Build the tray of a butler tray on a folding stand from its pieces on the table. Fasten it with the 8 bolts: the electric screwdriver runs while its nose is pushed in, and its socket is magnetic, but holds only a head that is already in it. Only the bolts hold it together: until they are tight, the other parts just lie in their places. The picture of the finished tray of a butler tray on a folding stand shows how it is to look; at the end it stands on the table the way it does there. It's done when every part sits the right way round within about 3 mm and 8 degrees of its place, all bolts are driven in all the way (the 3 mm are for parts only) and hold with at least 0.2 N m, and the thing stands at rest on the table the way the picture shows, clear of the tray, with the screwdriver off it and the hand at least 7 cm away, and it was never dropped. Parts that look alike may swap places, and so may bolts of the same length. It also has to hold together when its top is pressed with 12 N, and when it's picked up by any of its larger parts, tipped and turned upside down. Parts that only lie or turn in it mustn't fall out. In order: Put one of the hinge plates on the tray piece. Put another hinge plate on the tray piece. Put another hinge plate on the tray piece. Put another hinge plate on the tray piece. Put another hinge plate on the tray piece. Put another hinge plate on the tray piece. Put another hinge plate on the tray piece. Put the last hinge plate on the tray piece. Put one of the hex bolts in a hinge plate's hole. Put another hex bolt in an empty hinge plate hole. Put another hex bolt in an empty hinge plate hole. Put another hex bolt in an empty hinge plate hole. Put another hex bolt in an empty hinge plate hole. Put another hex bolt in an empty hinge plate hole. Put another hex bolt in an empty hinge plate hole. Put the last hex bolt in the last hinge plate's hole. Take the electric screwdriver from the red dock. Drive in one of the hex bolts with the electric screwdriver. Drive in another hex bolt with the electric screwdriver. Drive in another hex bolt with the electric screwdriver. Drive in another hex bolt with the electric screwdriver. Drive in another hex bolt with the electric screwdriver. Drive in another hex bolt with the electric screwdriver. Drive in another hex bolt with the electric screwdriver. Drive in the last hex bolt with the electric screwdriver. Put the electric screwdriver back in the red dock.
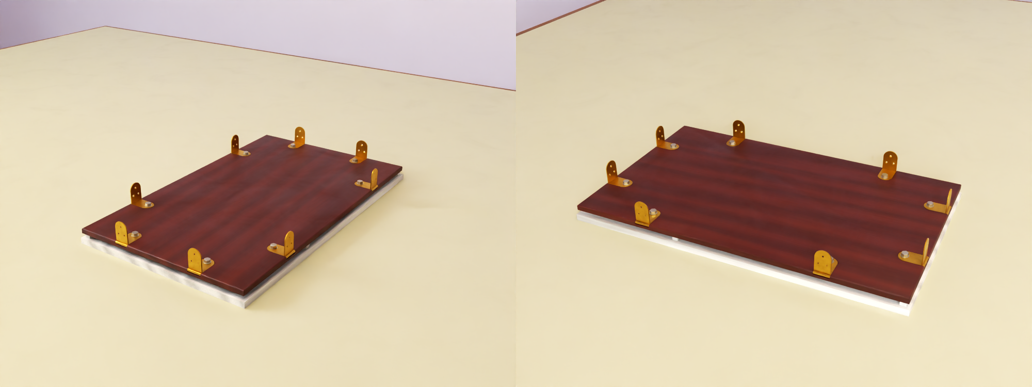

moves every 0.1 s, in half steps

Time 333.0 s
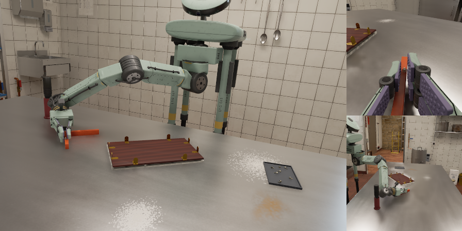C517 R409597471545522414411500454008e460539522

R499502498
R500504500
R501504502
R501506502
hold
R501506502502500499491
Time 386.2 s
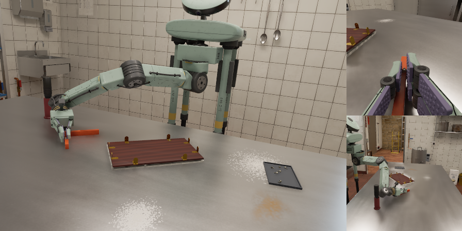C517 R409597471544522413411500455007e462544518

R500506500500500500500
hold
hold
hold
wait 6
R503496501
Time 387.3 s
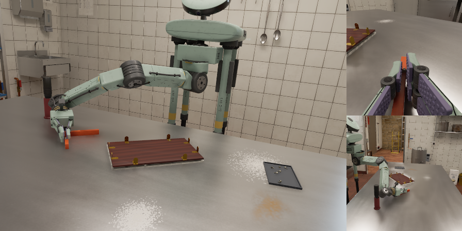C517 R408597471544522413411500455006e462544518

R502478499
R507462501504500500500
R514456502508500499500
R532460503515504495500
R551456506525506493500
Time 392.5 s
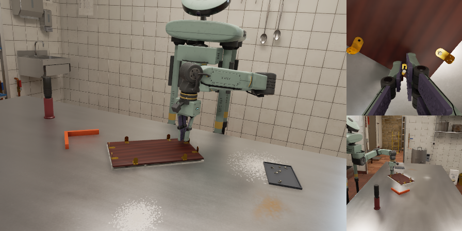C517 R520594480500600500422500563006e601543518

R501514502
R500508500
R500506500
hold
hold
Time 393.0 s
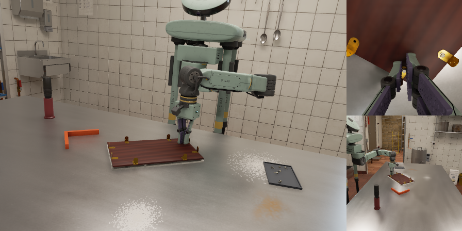C517 R520597480500600500422500563006e601544518

hold
hold
hold
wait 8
R500500500502500499500
R500500500504500500500
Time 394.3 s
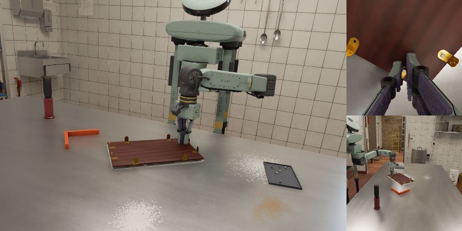C517 R520597480500600500422500563006e601544518

hold
hold
hold
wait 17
R499502498
hold
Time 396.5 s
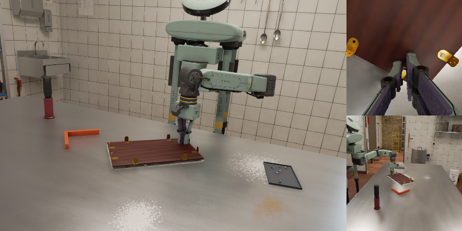C517 R520597480500600502422499563006e601545518

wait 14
R498500501
hold
hold
R500500500501500502514
R500500500501500502505
hold
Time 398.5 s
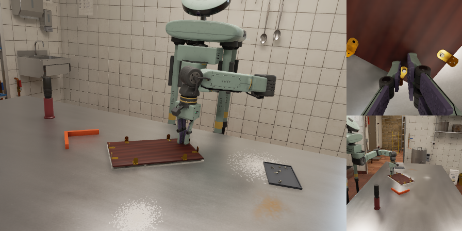C517 R520597480499600502422498563012e601545518

hold
hold
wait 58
R500492500
R500482500
R504466498
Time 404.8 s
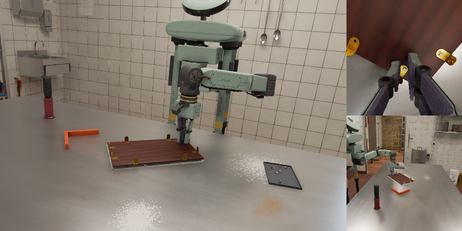C517 R520595480499600502422498563011e601544518

R508452494
R530450478500502500500
R556460458500506500500e514466527
R574470445500508500500e517466534
R581478442497508499500
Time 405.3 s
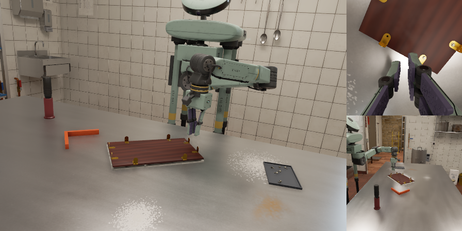C517 R530584472499600502425498566011e603536523

R581490442499508498500
R580498440500508500500
R583504441500508500500
R583504445497508499500e507484515
R585500445497508499500e502474514
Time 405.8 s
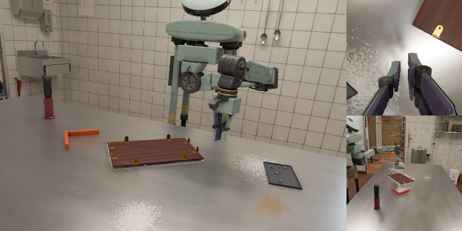C517 R552583457499600502430498571011e606537527

R586496442497506499500
R581500442497506499500
R576502444497508499500
R578504443497508499500
R582506439498508496500
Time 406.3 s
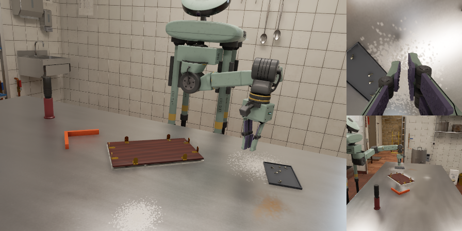C517 R574583442499600501435498576011e605537525

R578512443498508496500
R571522448497508499503
R563534454497506499503
R551540462499506498497
R540538471
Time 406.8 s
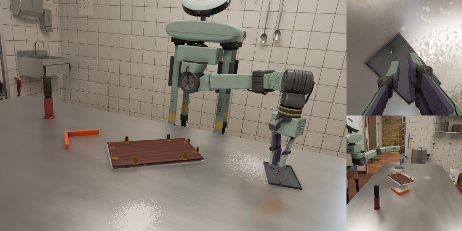C517 R592590429499600501440499580009e600541518

R529532476497504499500
R518520486
hold
hold
R500500500499500498500
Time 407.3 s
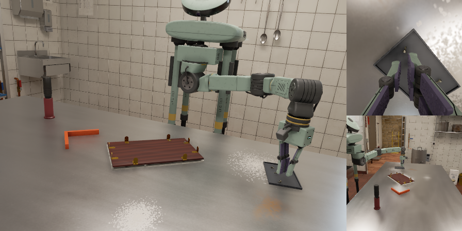C517 R596594426499600500441500581010e599543516

R500502500
hold
hold
hold
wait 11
R497506497500500500505
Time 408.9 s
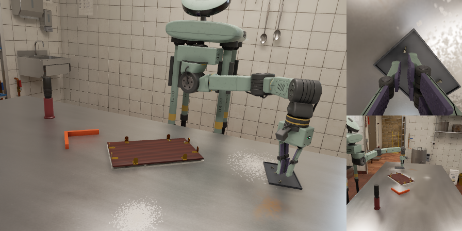C517 R596594426500600500441500581010e599543516

R490520493
R488528492
R493528494500500500497
R497520497
R499512498
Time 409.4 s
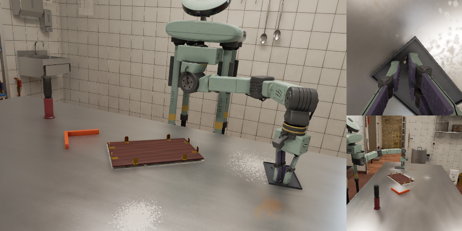C517 R594600424500600500441500581012e598546515

R500508500
hold
R500504500500500500494
R500504500500500500494
R500504500500500500492
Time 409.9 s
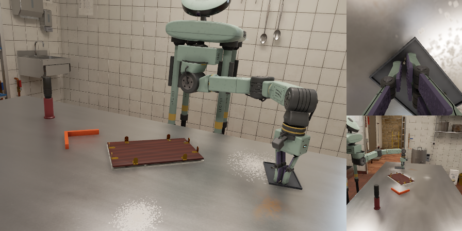C517 R594600424500600500441500581006e598546515

hold
hold
R502504499
hold
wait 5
R500500500
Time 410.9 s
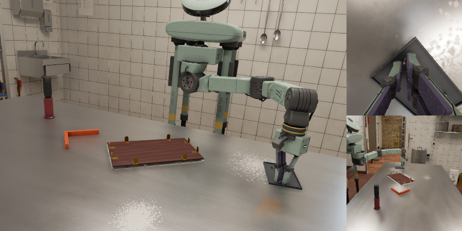C517 R594600424500600500441500581006e598546515

R498484501
R494464501500498500500
R476448506500492500500
R457448512500486500500
R429456518500480500500
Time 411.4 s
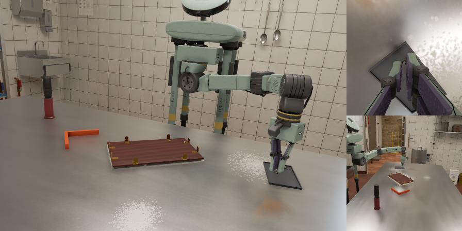C517 R588590426500600499436501577006e598541515

R409466523501476502500
R400476525503474501500
R400484525503476501500
R396494527501476502500
R398500526500474500500
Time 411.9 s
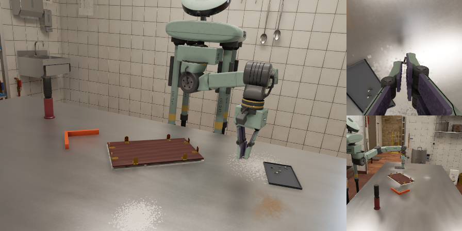C517 R561586433500600500420500560006e597537515

R398502526500474500500
R401502523501476502500
R401500523501474502500
R401498524501474502500
R401500524500474500500
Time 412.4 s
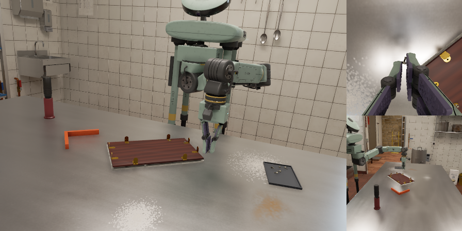C517 R534586439500600500408500539006e591534510

R400504525501476502500e467498471
R399506523501476502500
R396504522500474500500
R393496521500474500500
R394492523500476500500
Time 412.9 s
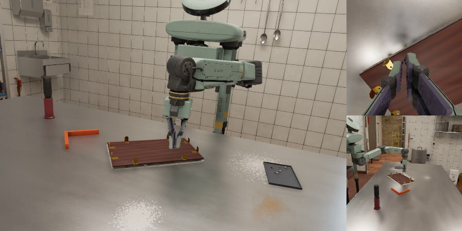C517 R507586445501600500401501517006e579531502

R398494526499476503500
R400500527499474503500
R397500529500474500500
R397500529500474500500
R400500527500476500500
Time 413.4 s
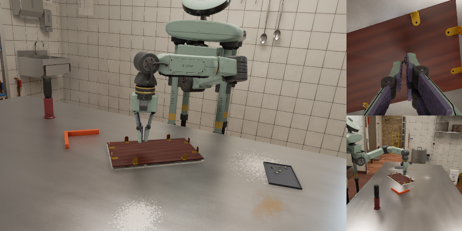C517 R480586453500600500400500494006e562528494

R400504525501476502500
R396506522501474502500
R394506523498474501500
R394500523498476501500e411504487
R396498522498476501500
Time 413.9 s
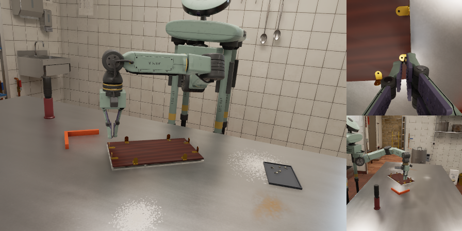C517 R452586459500600500404501471006e540527489

R398500522498474501500
R399502523498474501500
R403502524499476503500
R404504525501476502500
R410510525500476500500
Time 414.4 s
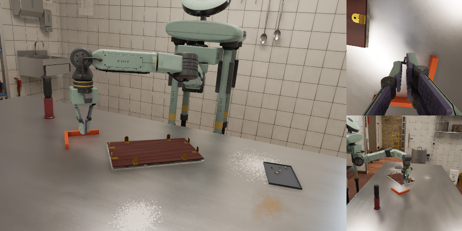C517 R426587465501600501413501450006e515529490

R417516524498478501500
R428520521498480501500
R439520516499484503500
R450522511499486503500
R463522510498490501500
